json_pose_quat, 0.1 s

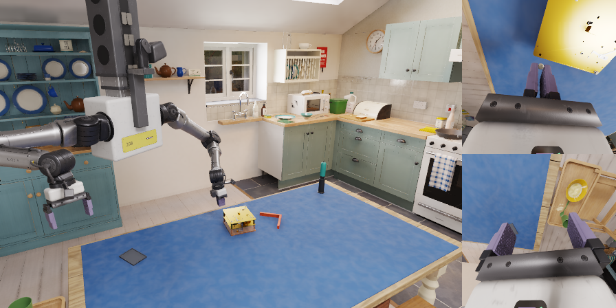R 330 -499 453, 17 -3 -98, -17 -98 0, 94. L 323 326 131, 8 12 -99, 85 -53 0, 8. Base. Camera 1170 -912 912, -51 80 -31, 85 53 -1
{"right": {"position": [0.330, -0.499, 0.453], "rotation": [0.009, 0.992, -0.086, 0.087], "gripper": 0.094}, "left": {"position": [0.323, 0.326, 0.131], "rotation": [0.033, -0.873, -0.483, -0.061], "gripper": 0.008}, "base": [0.000, 0.000, 0.000]}

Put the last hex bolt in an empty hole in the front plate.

{"left": {"position": [0.322, 0.325, 0.118], "rotation": [0.032, -0.873, -0.483, -0.062], "gripper": 0.000}}
